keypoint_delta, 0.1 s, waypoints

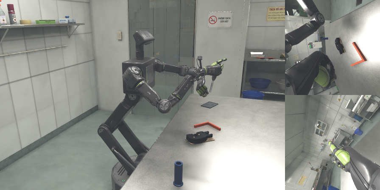R 522 291 1629, 53 -20 83, 85 11 -52, 0, tips 66 94 80, 22 41 73, 5 40 72, -11 38 71, -28 43 72. L 460 539 1661, 56 68 -47, 69 -6 72, 0, tips 18 -41 106, 19 -54 107, 6 -45 63, -10 -43 56, -22 -41 51. Base. Camera 749, -1 30 95, 100 2 0

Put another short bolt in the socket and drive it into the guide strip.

R500500499500501500500501500t498502500i500500497m500502496r499501495l500500499 L505509497502465461499465464t502488493i503513491m500500500r500501501l501500501 B500500500
